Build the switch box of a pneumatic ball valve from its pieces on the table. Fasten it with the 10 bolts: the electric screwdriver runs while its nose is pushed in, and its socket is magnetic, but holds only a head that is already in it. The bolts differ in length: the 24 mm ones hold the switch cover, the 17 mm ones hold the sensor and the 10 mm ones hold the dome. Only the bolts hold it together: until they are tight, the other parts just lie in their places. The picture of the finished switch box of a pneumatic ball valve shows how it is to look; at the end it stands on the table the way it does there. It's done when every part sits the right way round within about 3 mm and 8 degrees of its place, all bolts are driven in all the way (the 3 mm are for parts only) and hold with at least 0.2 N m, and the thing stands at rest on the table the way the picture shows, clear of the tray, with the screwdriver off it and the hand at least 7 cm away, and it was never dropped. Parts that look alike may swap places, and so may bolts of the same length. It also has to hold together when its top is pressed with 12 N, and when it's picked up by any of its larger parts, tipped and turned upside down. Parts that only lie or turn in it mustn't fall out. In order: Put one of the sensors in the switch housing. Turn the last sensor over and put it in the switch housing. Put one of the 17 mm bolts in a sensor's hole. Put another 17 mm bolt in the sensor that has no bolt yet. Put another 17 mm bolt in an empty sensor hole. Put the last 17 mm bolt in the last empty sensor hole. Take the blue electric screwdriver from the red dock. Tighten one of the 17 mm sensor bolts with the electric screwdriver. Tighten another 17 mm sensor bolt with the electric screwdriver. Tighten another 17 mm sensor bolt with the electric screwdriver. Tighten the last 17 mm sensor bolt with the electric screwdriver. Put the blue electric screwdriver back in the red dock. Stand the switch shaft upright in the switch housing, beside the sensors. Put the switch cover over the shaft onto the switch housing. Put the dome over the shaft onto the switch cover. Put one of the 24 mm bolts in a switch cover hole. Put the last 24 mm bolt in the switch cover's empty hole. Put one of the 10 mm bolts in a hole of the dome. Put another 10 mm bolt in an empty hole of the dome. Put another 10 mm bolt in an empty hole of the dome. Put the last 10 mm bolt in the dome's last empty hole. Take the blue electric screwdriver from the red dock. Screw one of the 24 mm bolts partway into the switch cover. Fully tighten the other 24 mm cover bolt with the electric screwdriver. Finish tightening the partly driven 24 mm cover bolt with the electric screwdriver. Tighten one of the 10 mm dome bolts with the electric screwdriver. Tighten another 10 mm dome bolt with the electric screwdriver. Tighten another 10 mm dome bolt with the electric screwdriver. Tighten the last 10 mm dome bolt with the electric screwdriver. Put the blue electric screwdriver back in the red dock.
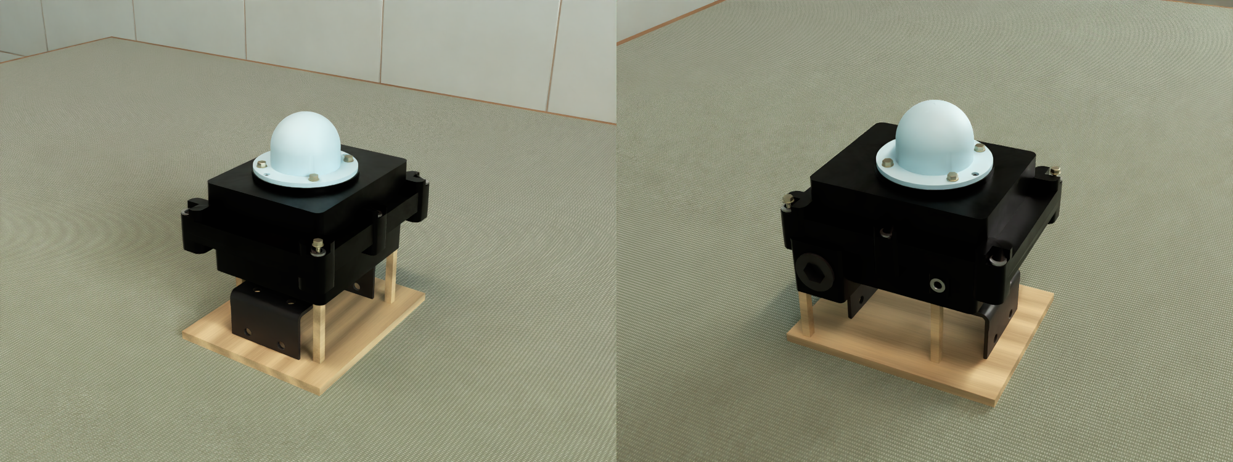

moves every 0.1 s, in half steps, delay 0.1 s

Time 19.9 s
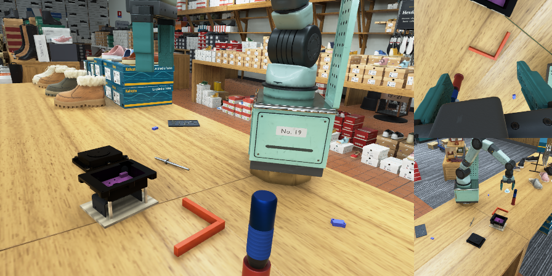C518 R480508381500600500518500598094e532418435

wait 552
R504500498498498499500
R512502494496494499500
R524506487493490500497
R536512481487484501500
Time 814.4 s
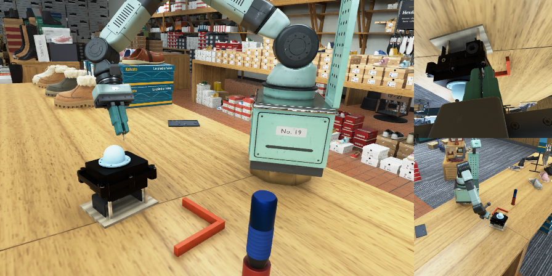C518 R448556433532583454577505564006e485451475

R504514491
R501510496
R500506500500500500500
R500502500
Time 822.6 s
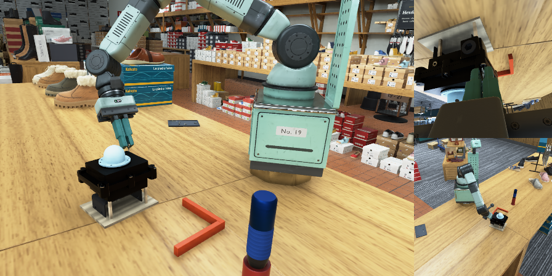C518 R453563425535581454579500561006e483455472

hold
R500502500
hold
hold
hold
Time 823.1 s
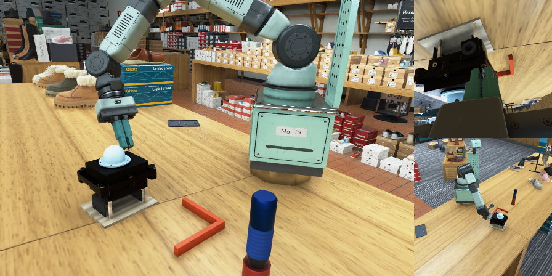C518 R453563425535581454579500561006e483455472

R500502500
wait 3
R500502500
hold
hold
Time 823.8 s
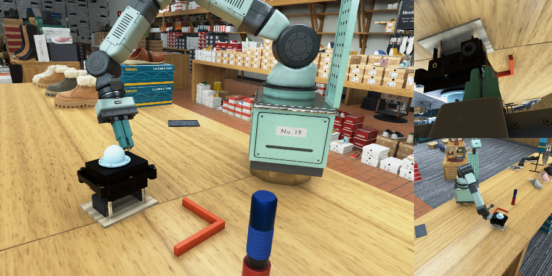C518 R453564425535581454579500561006e482455472

hold
hold
Re502494480
hold
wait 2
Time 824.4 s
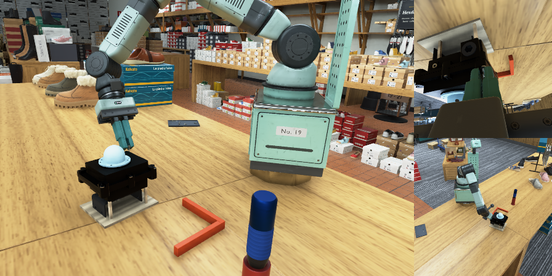C518 R453564425536581454579500562006e483455469

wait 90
R500502500
R500504500
R500504500
R500506500
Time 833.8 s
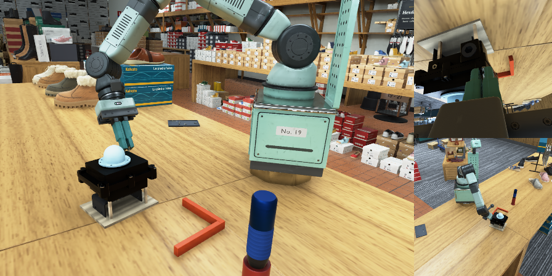C518 R453565425536581454579500561006e483455469

R500506500
R500506500
R500504500
R500504500
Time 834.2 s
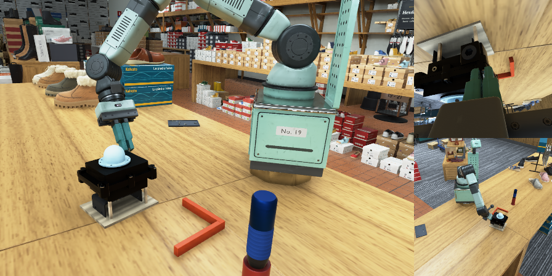C518 R453566425536581454579500561006e482456469

hold
R500502500
R500502500500500500505
hold
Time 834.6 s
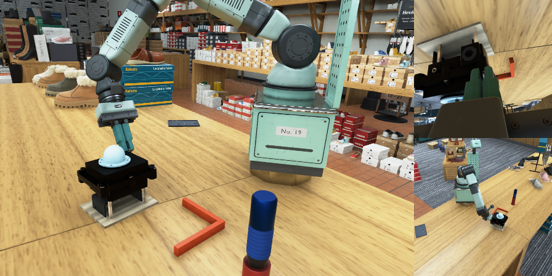C518 R453566425536581454579500561006e482456469

hold
hold
R500498500
R499496502
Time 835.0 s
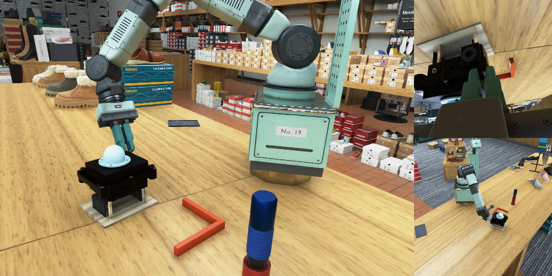C518 R453566425535581454579500561011e482456469

R497492505
R494484508
R490478515500498503500
R482474529497494508500
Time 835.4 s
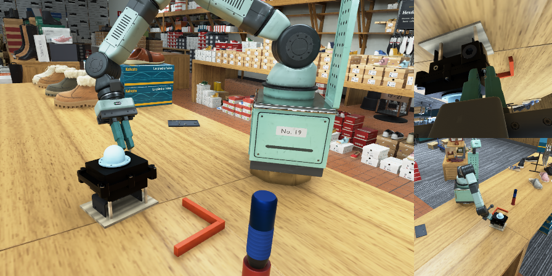C518 R452565426536581454579500561011e482455469

R472474546494492513500
R462478561490488517500
R456486576488484521500
R457494588487482525500
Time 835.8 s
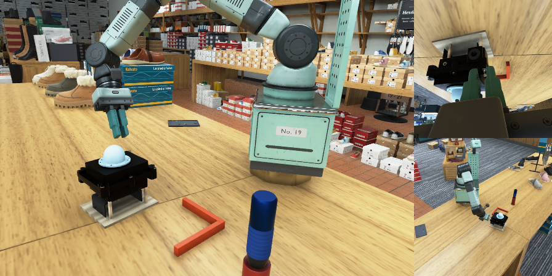C518 R445559437530582452573512567011e484453476

R458498593488480528500
R462500595489480529500
R466502596490480527500
R470502601492480529500
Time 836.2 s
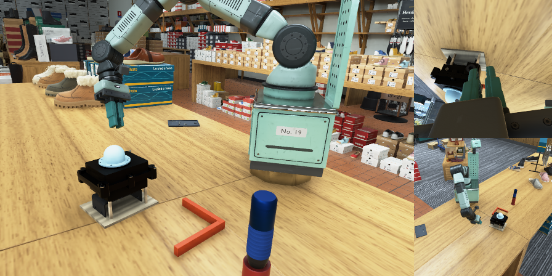C518 R436559456521583448559532575011e485456489

R474504602494480530500
R477506604496480529500
R481506602496480529500
R486506606498480528500
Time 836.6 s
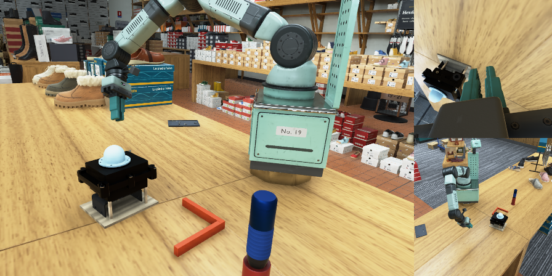C518 R431559478511584447538546580011e488459503

R494508606499480529500
R497510604502480528500
R502512607503480527500
R504512606503480527500
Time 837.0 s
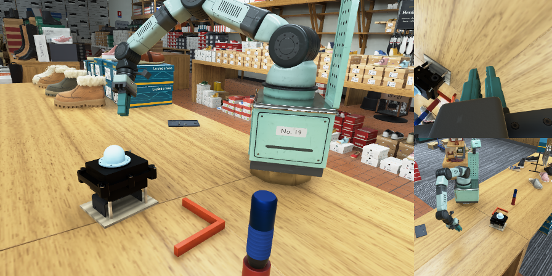C518 R429561501501585447516552584011e493464515

R509514605505480528500
R513516603506480526500
R517516603509478526500
R520516603509478526500
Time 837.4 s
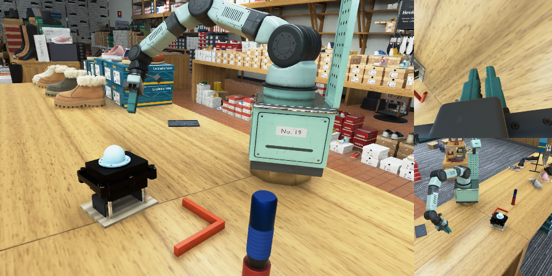C518 R431564520493586449496551586011e499469526

R525518603510480524500
R530518602511480523500
R533518595511480523504
R538518595512480521500
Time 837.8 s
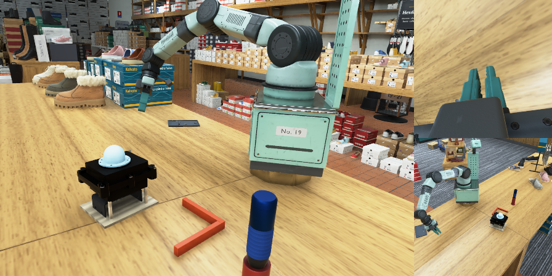C518 R436567542485587453474542587011e506475536

R540520595513480519500
R543520592515480520497
R547522590515478520500
R548522591516478519500
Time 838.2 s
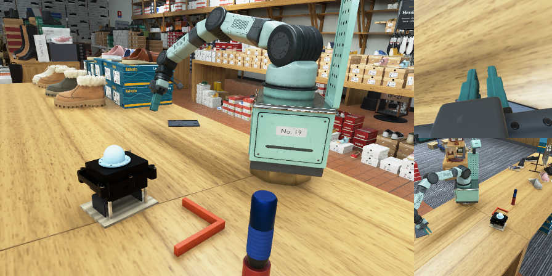C518 R444572562478588458455529585015e515481544

R553524591516480516500
R558526588517480514500
R555526578517480514500
R551524570515482513500
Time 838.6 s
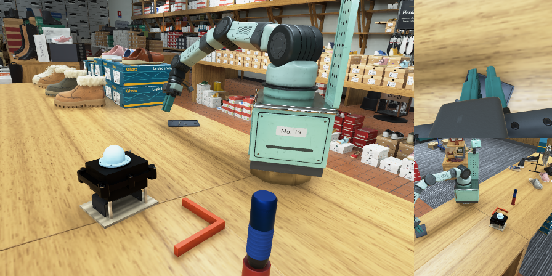C518 R457577583473590466438511577012e523489549

R539520552513486509500
R529516538508492506500
R517510522505496503500
R507504510
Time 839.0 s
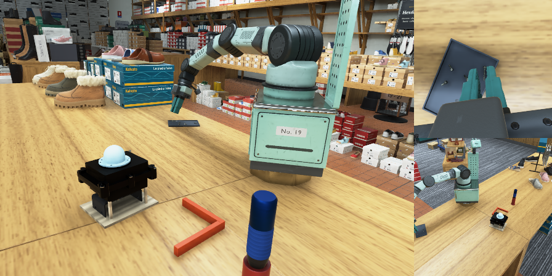C518 R464581594470590470431501572012e528495552

hold
hold
hold
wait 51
R498502499500498500500
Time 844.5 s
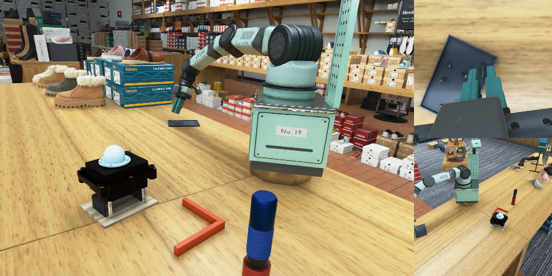C518 R465581594469590470430500572012e529496552

R496506495
R491510491
R490512490
R486516488500498500500
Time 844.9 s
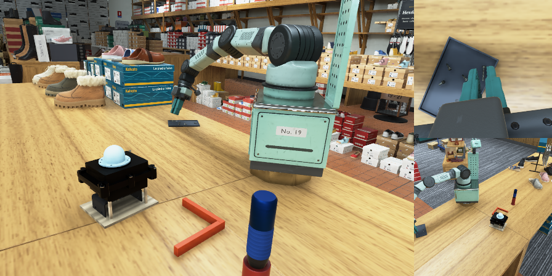C518 R463583593470590470430500571012e528497552

R486520485
R486520485501498498500
R489520487
R491516491500498500500
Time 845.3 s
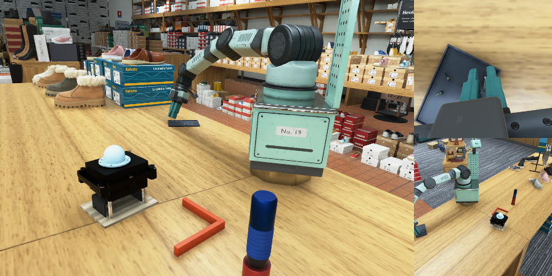C518 R461587590471591470429500570012e526499551

R495514494
R495510497
R498508499
R500508500
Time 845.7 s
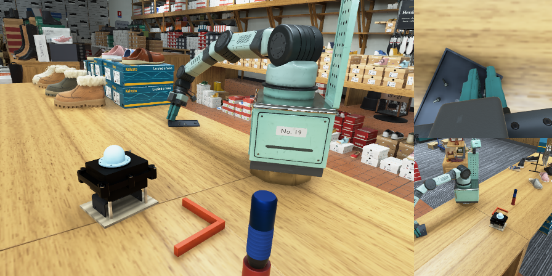C518 R459590589471591470428500570012e524501550

R500506500
hold
hold
R500502500500500500497
hold
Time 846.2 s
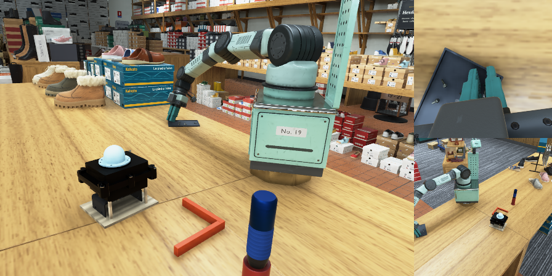C518 R460590589471591470428500570012e524502550

hold
R500502500500500500497
hold
hold
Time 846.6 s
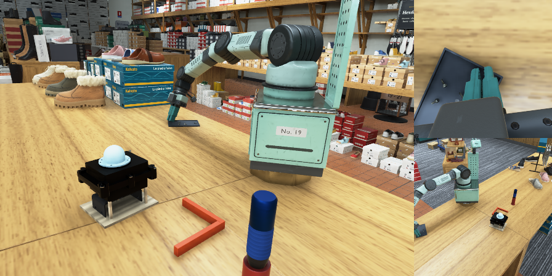C518 R459590589471591470428500570006e524502550

R501500498
R501496498
R504492501
R514488500
R531486498500498500500
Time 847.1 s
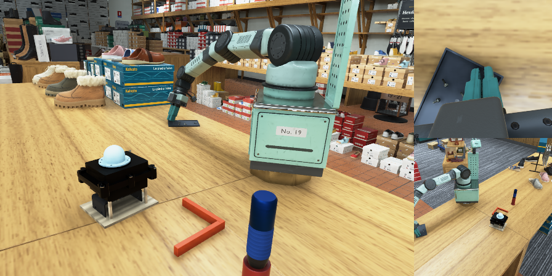C518 R460590589471591470428500570006e525501551

R552486500
R564492499
R570498501500502500500
R564504499
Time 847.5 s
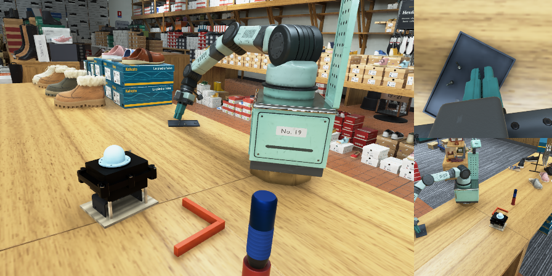C518 R469587589471591470428500569006e533492554

R547508499500504500500
R529510501
R513510502
R504510501
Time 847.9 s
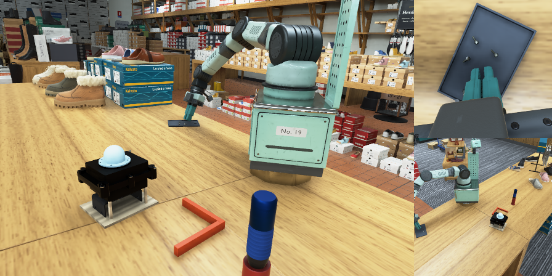C518 R480589589470591470429500571006e541488556

R500508500
hold
hold
R500502500500500500507
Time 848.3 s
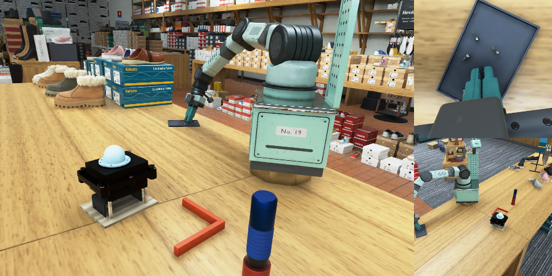C518 R481590589470591470429500571006e541489556

hold
hold
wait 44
R500498500
R500494500
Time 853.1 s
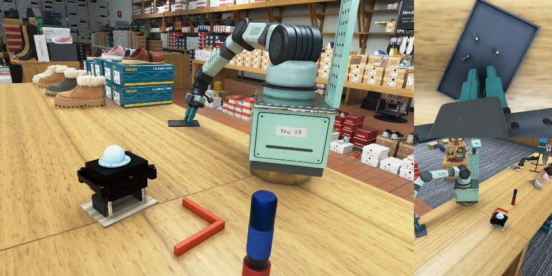C518 R481590589470591470429500571013e541489556

R499490502500504500500
R499488502499508502500
R497488500497514505500
R496488499495522507500
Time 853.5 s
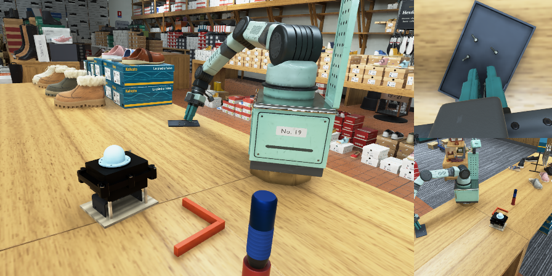C518 R480588589468590471432500574013e542488556

R494490501495528507500e531488505
R496494502494534508500
R496496502494536508500
R494496501494536508500
